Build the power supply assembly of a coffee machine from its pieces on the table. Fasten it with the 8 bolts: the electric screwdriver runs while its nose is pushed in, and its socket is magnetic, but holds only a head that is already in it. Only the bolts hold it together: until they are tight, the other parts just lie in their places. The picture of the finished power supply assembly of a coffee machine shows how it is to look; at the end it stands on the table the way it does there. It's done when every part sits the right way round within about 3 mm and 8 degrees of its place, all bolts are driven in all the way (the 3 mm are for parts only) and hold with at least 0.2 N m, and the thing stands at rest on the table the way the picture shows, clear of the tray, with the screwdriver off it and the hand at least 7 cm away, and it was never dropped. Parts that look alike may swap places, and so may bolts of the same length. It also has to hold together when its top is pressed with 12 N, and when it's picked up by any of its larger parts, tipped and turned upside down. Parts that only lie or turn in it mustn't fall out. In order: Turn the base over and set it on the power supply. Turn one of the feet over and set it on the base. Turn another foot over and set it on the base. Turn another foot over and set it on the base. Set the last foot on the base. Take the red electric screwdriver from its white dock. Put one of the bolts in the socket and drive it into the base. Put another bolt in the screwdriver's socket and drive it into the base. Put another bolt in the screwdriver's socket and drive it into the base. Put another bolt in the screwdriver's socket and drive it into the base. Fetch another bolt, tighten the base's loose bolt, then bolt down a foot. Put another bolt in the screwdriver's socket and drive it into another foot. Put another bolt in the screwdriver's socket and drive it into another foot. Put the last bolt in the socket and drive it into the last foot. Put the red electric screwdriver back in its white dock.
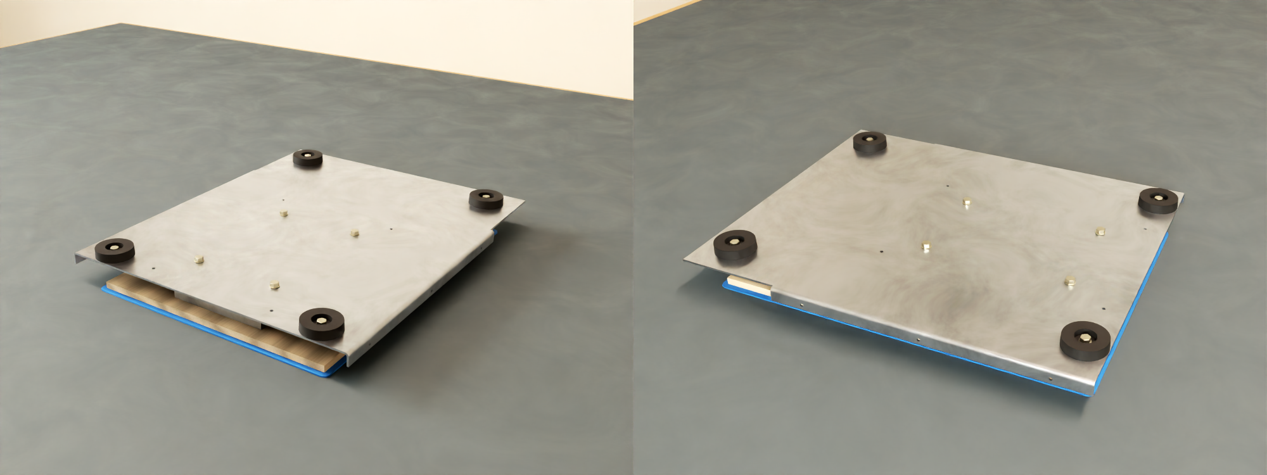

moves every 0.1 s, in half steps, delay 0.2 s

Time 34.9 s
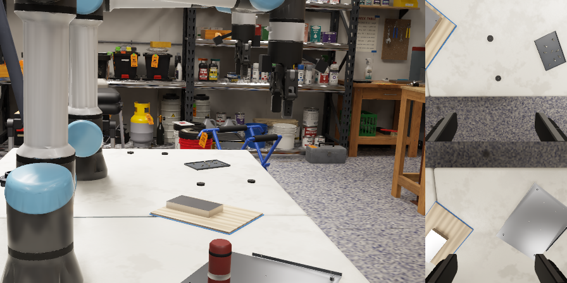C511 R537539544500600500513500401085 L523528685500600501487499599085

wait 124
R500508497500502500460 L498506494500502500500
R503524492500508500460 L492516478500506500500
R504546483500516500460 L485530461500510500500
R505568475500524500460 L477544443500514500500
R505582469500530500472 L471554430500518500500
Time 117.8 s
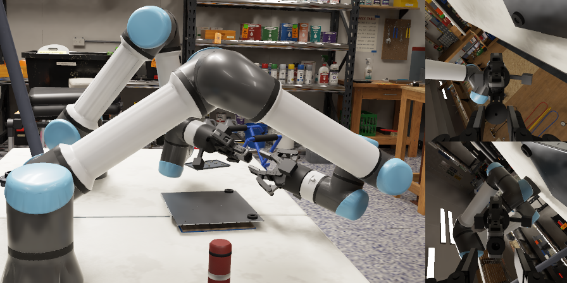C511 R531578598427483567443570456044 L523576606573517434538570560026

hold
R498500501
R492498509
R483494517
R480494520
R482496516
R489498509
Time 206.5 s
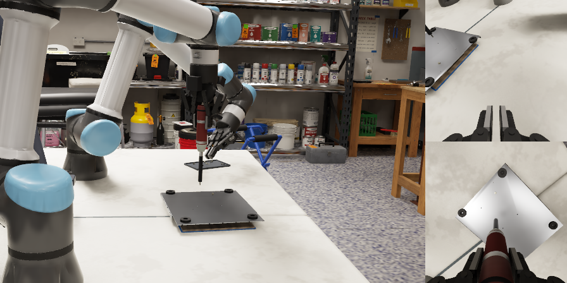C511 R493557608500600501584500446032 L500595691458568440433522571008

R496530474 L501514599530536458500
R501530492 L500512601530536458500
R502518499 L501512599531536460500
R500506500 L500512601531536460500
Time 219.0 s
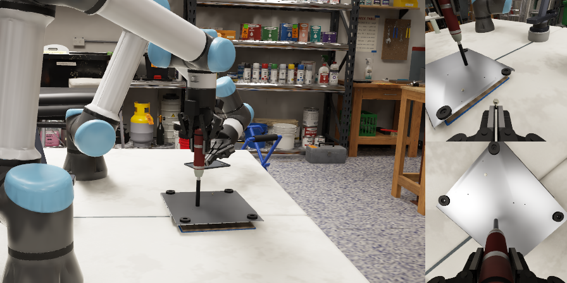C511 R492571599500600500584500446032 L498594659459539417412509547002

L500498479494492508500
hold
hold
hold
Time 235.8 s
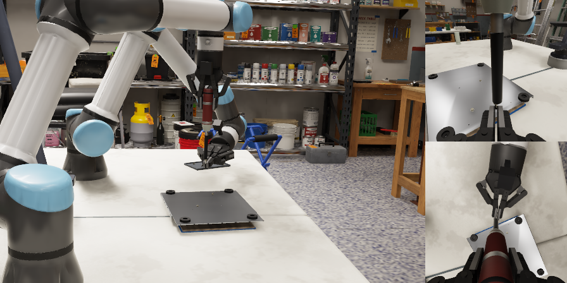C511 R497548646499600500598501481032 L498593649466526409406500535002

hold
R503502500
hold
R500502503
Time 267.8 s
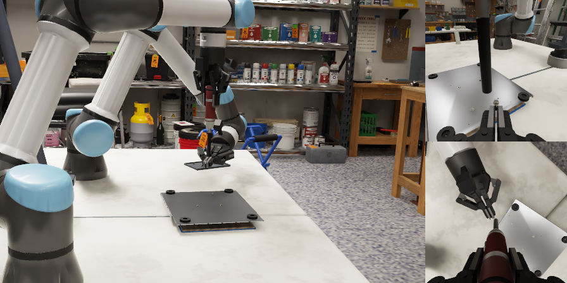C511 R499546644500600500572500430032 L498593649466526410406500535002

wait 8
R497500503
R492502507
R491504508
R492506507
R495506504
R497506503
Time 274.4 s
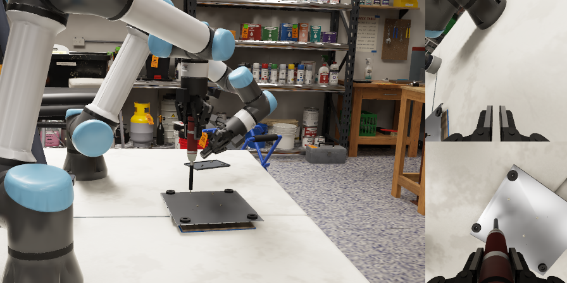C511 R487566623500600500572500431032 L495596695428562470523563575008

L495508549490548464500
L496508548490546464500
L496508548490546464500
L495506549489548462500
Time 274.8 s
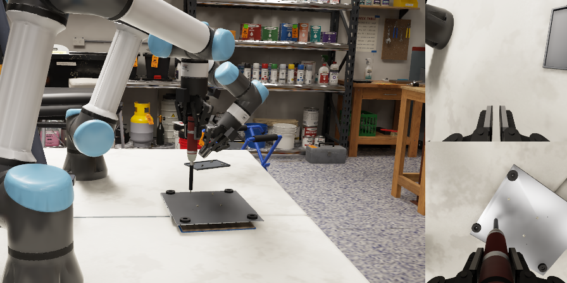C511 R487566623500600500572500430032 L494598706438578487561558554008

L496506548489546462500
L496506548490546464500
L498506549491546462500
L499506548490546461500
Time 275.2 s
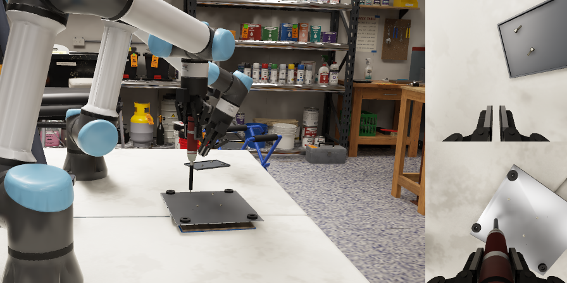C511 R487566623500600500572500430032 L494599717458591496588541523008

L498506547489546462500
L497506545490544464500
L498510541491540468500
L498522531493532474500
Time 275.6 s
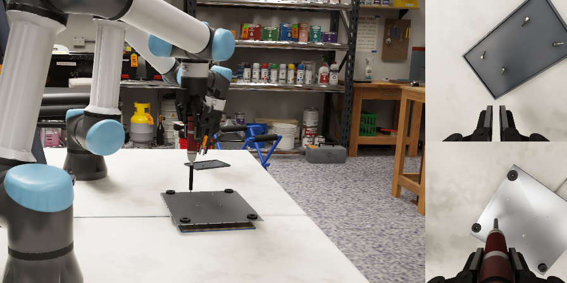C511 R487566623500600500572500430032 L493601727483598498598517489008

L497532521496520483500
L498536510499510493500
L498532501
hold
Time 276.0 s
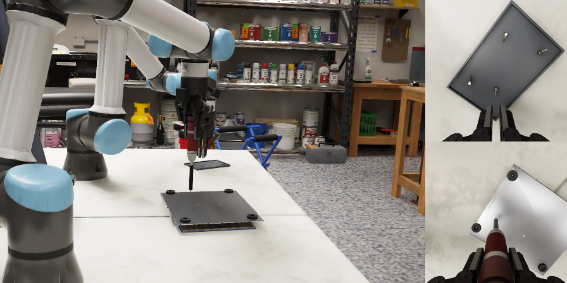C511 R487566623500600500572500430032 L493606733498600495595500469008

L500504500
hold
hold
hold
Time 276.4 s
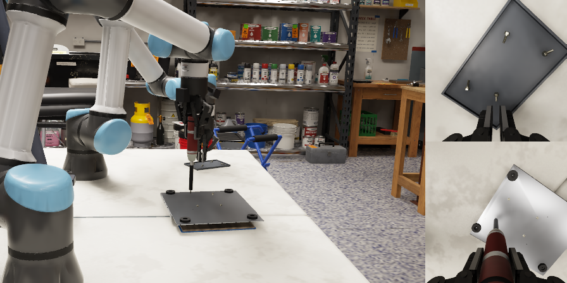C511 R487566623500600500572500430032 L493609733498600495595501468008

hold
hold
hold
hold
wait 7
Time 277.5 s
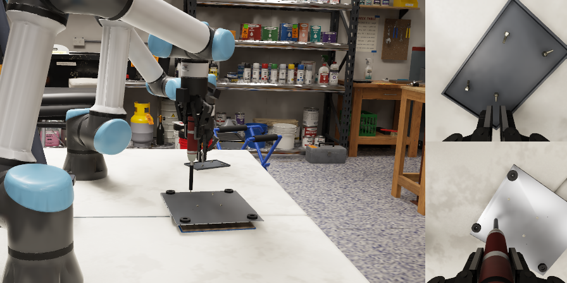C511 R487566623500600500572500430032 L493609733498600495595501468008

hold
hold
hold
hold
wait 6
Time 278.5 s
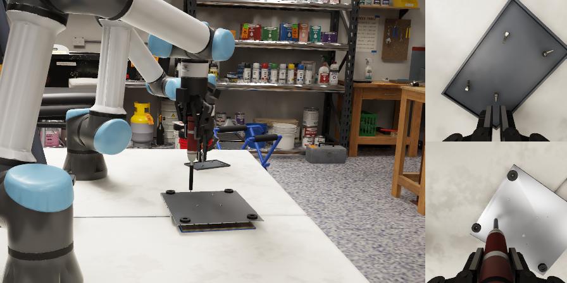C511 R487566623500600500572500430032 L493609733498600495595501468008

hold
hold
hold
hold
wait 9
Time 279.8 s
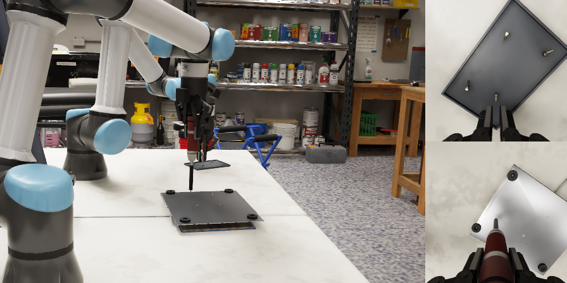C511 R487566623500600500572500430032 L493609733498600495595501468008

hold
R500500500 L500502500500502500500
R500504500 L499508498499508498500
R500506500 L497514500499510498500
R500506500 L497518500500508500500
R500504500 L499516498
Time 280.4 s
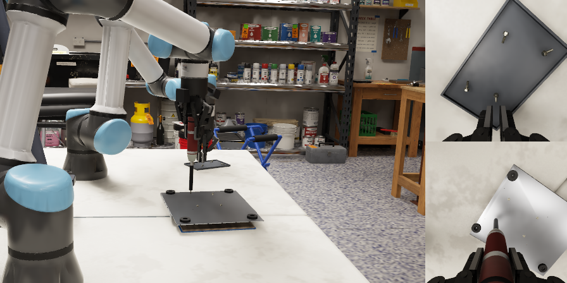C511 R487566623500600500572500431032 L493609733498600495594500466008

R500502500 L500512500
R501502502 L500506500
R501502502 L500504500
R500502500
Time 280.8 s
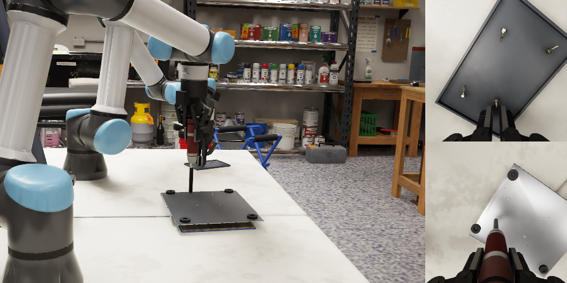C511 R487568623500600500572500431032 L492613733498600495593500463008

L501502502
hold
hold
hold
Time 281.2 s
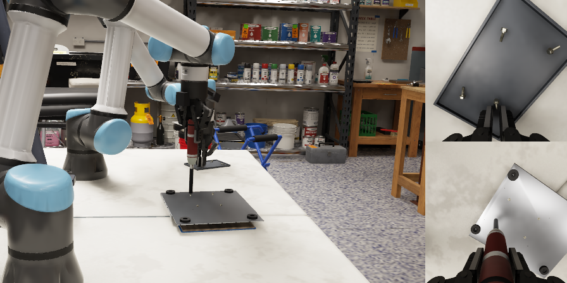C511 R487568623500600500572500430032 L492613733498600495593500463008

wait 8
L500500500500500500492
hold
hold
hold
hold
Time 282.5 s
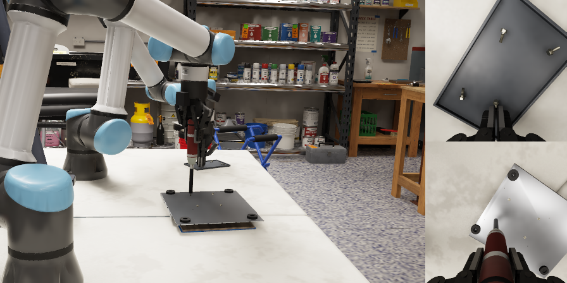C511 R487568623500600500572500430032 L492613733498600495593500463002

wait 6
L500492500
R500500500 L500480500
R500502500 L500460497
R500504500 L499444493497494503500
R500506500 L502448477491480508500
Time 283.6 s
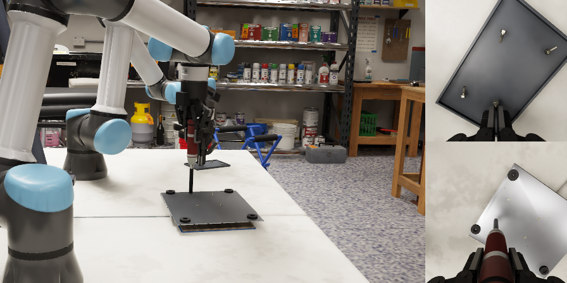C511 R487569623500600500572500431032 L492611733498600495593500463002

R500506500 L504468459482462513500
R500508500 L503488448477452517500
R500512500 L503494442477448520500
L504494441479448521500
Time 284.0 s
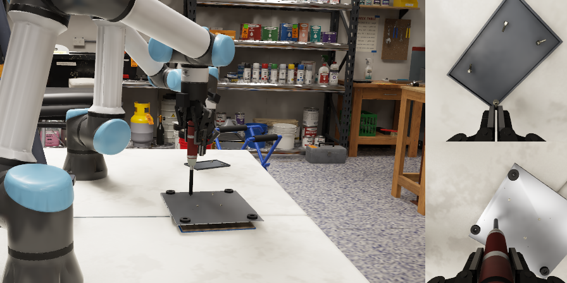C511 R487569623500600500572500430032 L493602728495599489597502477002

L503494445480450523500
L504496446481450524500
L503496445482450528500
L503494445482450531500
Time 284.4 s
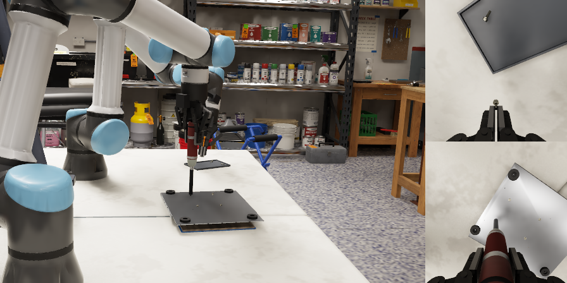C511 R487570623500600500572500431032 L493600716488595471598516513002

R500508500 L504494446483452533500
L505496448486454536500
L505496448487456537500
R499508498 L504496449489456539500
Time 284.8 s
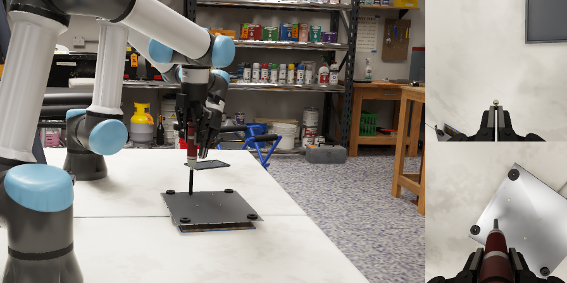C511 R487570623500600500572500431032 L494599704482588455581539544002

L504494449489456539500
R500508500 L504496449490458540500
L504496449492460543500
R500510500 L504496449494462545500
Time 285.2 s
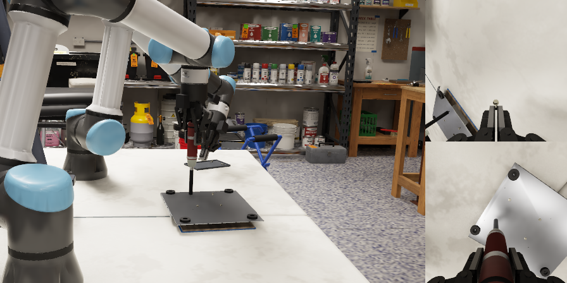C511 R487570623500600500572500431032 L495598693475578442549562562002

L502494451494462545500
L504494452495462546500
L504496452495466546500
L504496452498468549500
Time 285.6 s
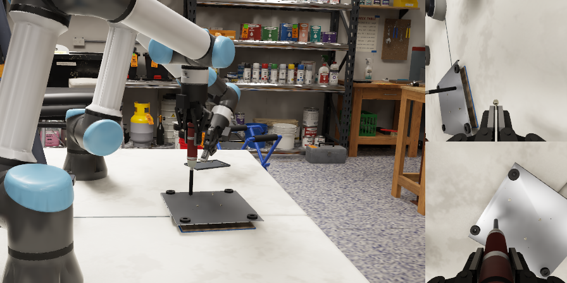C511 R487570623500600500572500431032 L495597682470566431507573568002

L503496455498468549500
L503494455498470549500
L503496455499472551500
L503496455500472552500
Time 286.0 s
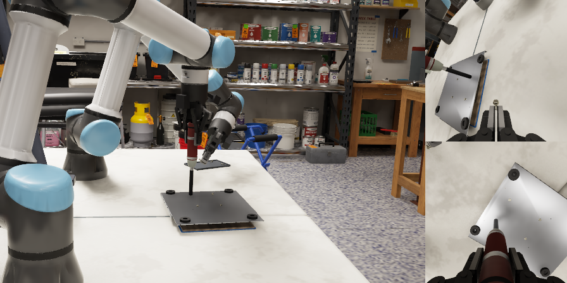C511 R487570623500600500572500431032 L496596672467554423464568563002

L502494456502474551500
L503494455502476551500
R499510498 L505496456500478552500
L504496459502478551500
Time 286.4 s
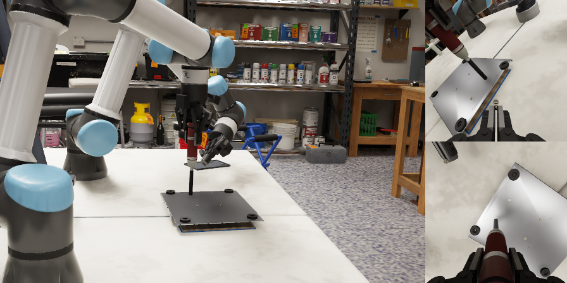C511 R487570623500600500572500431032 L496594662465542416429546553002

R500508500 L504496462502480548500
L502496469503484540500
L502498477502488530500
R499508498 L502500487500492516500
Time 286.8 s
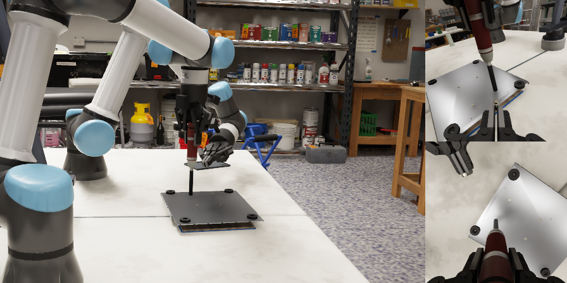C511 R487571623500600500572500431032 L497593653465530411410514540002

L502500496500498506500
hold
L500500500500500500500
hold
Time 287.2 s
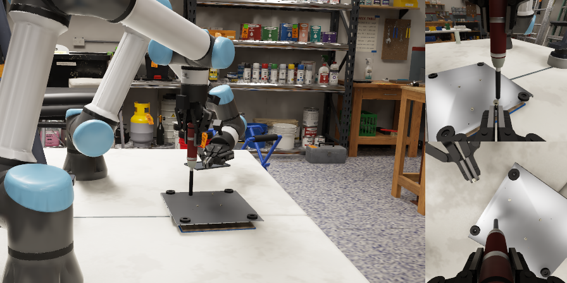C511 R487571623500600500572500431032 L498593649466526410406500535002

hold
hold
R500508500
R500510500
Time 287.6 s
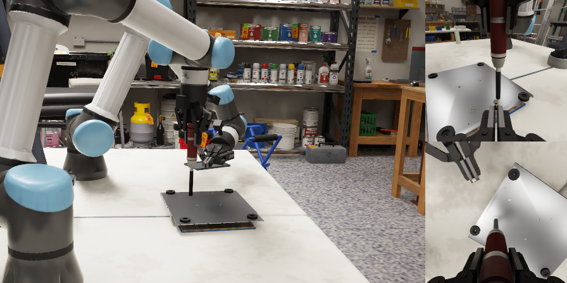C511 R487571623500600500572500431032 L498593649466526410406500535002

hold
hold
hold
hold
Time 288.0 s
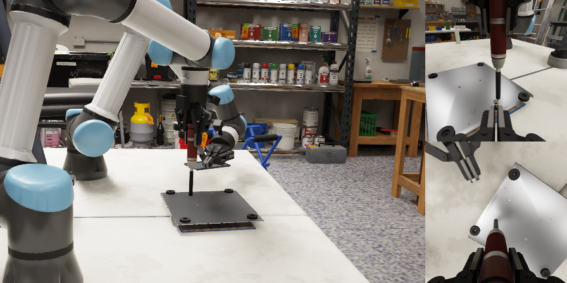C511 R487571623500600500572500431032 L498593649466526410406500535002

hold
hold
hold
hold
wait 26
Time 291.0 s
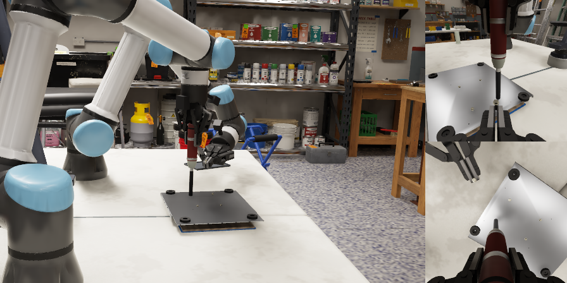C511 R487571623500600500572500431032 L498593649466526410406500535002

hold
hold
hold
hold
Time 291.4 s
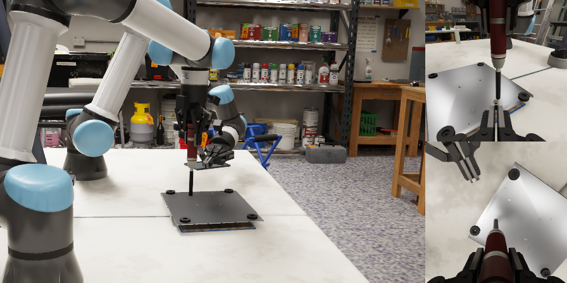C511 R487571623500600500572500431032 L498593649466526410406500535002

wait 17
R499506498
R499498498
R499486498
R500474500
R504458502
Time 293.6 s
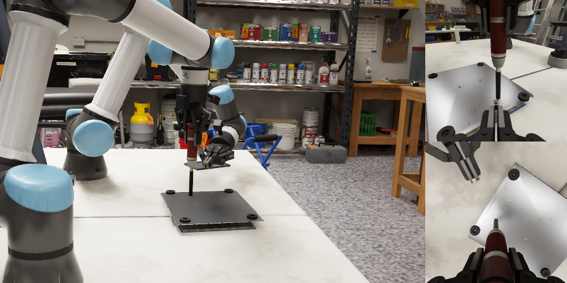C511 R487570623500600500572500431032 L498593649466526410406500535002

R532462509
R561474516
R572490517
R566502515
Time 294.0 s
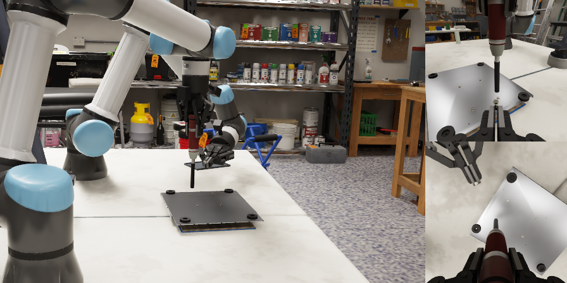C511 R489564624501600500572500431032 L498593649466526410406500535002

R540518510
R518526506
R504518502
hold
